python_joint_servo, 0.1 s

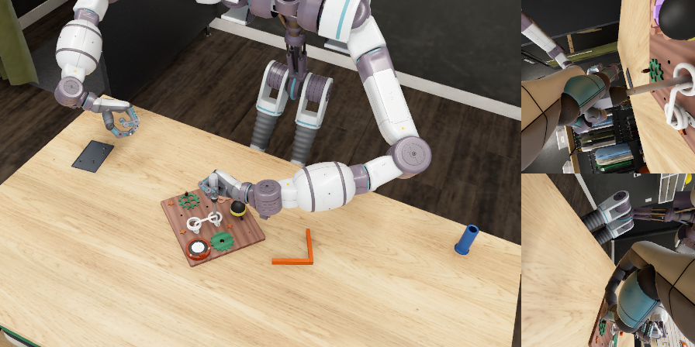R joints 80 79 -87 98 -40 80 14, 486 -389 893, 24 64 -73, -89 45 10, 0, tips 24 48 133, 28 65 135, 9 54 85. L joints 66 45 -70 101 -42 35 22, 644 -42 913, 59 -73 -34, 74 66 -12, 0, tips 83 -118 98, 31 -42 81, 7 -44 71. Torso joints 502. Base. Camera 1550 543 2149, -64 -26 -72, -43 90 5
right.servo_j([1.399, 1.384, -1.519, 1.704, -0.690, 1.390, 0.246])
right.gripper.move(0.000)
right.move_thumb(0.024, 0.048, 0.133)
right.move_index(0.028, 0.065, 0.135)
right.move_middle(0.009, 0.054, 0.085)
left.servo_j([1.145, 0.778, -1.228, 1.769, -0.738, 0.613, 0.385])
left.gripper.move(0.000)
left.move_thumb(0.083, -0.118, 0.098)
left.move_index(0.031, -0.042, 0.081)
left.move_middle(0.007, -0.044, 0.071)
torso.move(0.502)
base.move(0.000, 0.000, 0.000)

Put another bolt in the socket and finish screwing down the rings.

right.servo_j([1.327, 1.366, -1.502, 1.744, -0.565, 1.302, 0.097])
right.move_thumb(0.024, 0.050, 0.132)
right.move_index(0.028, 0.063, 0.134)
right.move_middle(0.009, 0.054, 0.084)
left.servo_j([1.132, 0.775, -1.220, 1.762, -0.731, 0.617, 0.368])
left.move_thumb(0.084, -0.118, 0.098)
left.move_index(0.031, -0.044, 0.078)
left.move_middle(0.008, -0.049, 0.069)
